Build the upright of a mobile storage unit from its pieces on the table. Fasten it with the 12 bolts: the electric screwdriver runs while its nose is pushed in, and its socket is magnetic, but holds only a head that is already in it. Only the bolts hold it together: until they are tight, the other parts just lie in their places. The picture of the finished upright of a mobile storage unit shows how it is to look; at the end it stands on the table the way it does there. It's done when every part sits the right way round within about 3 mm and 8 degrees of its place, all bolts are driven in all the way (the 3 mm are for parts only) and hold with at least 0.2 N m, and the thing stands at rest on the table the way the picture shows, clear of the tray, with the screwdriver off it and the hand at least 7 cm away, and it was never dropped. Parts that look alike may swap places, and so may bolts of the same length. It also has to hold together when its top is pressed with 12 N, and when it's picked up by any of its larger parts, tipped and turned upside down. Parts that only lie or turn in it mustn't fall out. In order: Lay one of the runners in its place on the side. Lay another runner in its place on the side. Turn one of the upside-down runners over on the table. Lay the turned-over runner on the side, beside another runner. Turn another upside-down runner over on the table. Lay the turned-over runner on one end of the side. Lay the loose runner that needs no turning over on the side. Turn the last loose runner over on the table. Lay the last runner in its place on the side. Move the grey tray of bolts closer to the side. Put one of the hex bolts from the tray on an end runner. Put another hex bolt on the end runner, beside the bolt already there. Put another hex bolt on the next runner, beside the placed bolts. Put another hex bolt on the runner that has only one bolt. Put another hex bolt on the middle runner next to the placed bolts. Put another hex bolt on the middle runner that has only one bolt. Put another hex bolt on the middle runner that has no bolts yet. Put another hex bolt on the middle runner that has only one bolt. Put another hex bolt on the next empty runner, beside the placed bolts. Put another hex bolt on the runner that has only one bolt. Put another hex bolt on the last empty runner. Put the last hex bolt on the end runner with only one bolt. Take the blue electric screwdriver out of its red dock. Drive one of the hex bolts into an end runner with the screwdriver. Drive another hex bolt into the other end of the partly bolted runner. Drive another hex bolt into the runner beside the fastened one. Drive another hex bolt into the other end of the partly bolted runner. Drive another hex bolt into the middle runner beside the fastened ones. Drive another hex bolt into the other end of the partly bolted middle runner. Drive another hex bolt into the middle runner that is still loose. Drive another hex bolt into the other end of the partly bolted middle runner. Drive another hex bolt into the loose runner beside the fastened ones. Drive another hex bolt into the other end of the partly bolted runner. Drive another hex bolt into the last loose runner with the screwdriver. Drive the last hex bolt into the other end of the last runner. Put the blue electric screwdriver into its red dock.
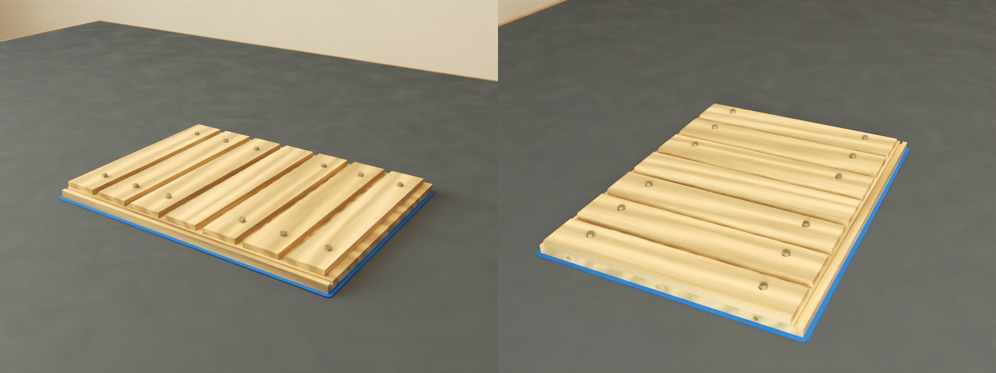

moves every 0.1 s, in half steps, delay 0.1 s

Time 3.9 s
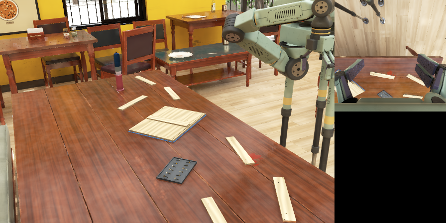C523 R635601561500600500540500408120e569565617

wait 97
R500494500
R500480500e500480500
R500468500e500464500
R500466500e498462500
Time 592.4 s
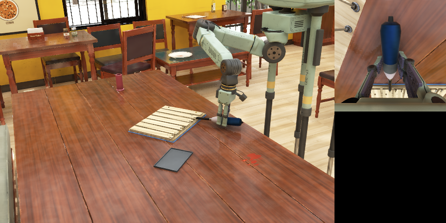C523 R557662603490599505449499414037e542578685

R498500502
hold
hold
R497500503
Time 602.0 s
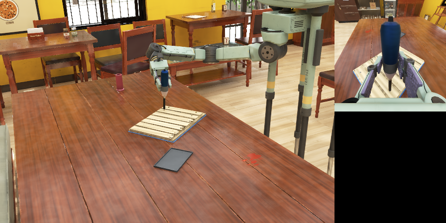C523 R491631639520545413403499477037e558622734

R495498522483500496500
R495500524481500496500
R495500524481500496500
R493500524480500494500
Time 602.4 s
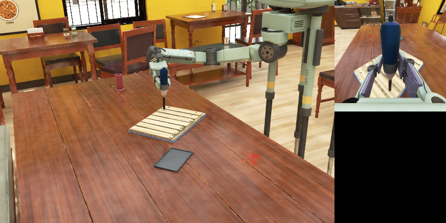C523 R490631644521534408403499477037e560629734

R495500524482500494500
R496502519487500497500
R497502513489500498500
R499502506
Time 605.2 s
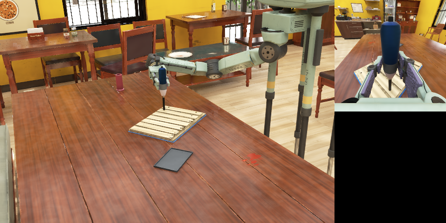C523 R489632649522520405403499477037e561641729

hold
R500502498
hold
hold
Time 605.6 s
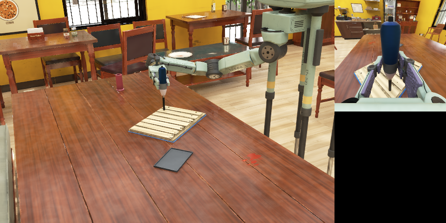C523 R489632649522520405403499477037e561641729

hold
R500504498
R500506498
R500508498
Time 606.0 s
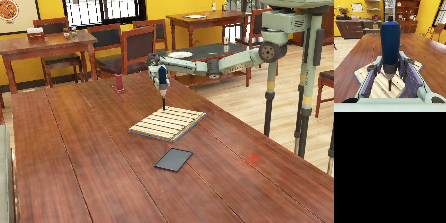C523 R489632649522520405403499477037e561641729

R500508500
R500508500
hold
hold
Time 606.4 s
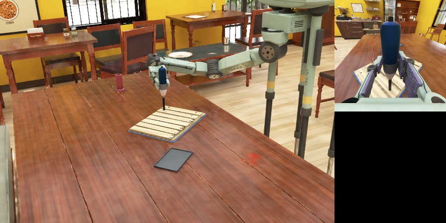C523 R489632649522520404403499477037e561641729

hold
hold
hold
hold
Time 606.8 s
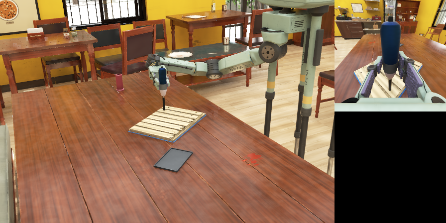C523 R489633649522520404403499477037e561641729

hold
hold
hold
R500506498
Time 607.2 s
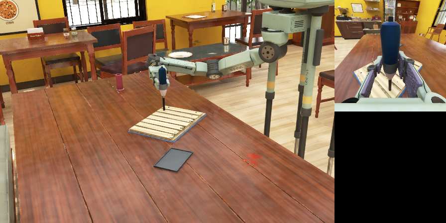C523 R489633649522520404403499477037e561641729

hold
hold
R500506498
hold
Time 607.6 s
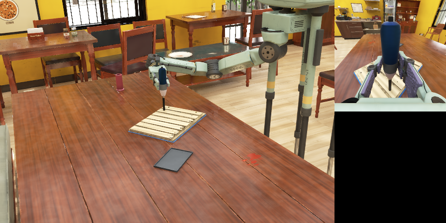C523 R489633649522520405403499477037e561641729

R500508498
hold
hold
hold
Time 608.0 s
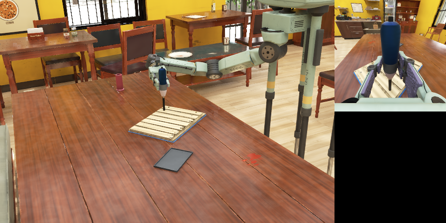C523 R489633649522520405403499477037e561641729

hold
hold
hold
hold
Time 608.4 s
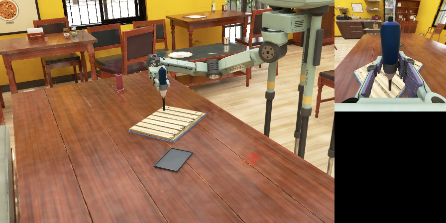C523 R489633649522520405403499477037e561641729

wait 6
R500504498
R500500498
R502492498
R503482495502498500500
R509472486506496501500
R520464473511492504500
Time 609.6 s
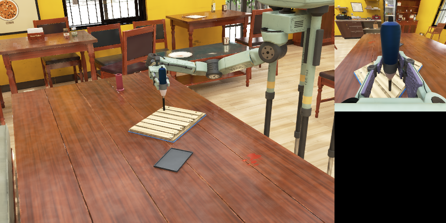C523 R489631649523522405403499476037e560639729

R533474454520488508500
R541488437527484510500
R553498424534482513500
R563506418538478514500
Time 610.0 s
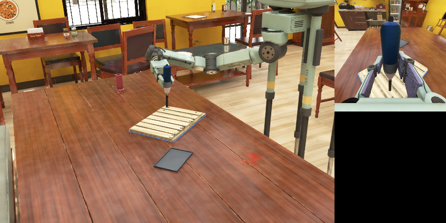C523 R497627637530540413406498466037e555630727

R566512421537478516500
R573516422537476518500
R574518428535478519500
R574520430535478521500
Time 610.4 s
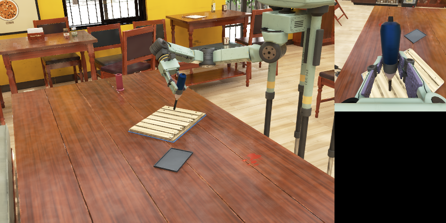C523 R513630619536567435413499450037e548619720

R575524434534478523500
R580528435532476525500
R579532441533478527500
R580536447533476529500
